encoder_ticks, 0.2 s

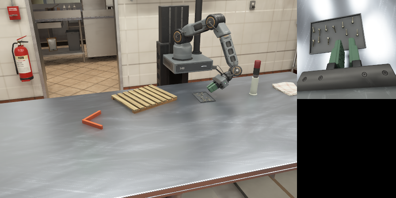R joints -23 60 93 -54 72 -26, 489 24 41, -3 -84 -54, -100 3 1, 13. Torso joints 496. Base. Camera 1879 -716 638, -89 22 -40, 25 97 -2
1790,2730,3104,1436,2869,1751,13,496,0,0,2048

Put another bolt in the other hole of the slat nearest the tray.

1791,2729,3106,1435,2867,1752,13,496,0,0,2048
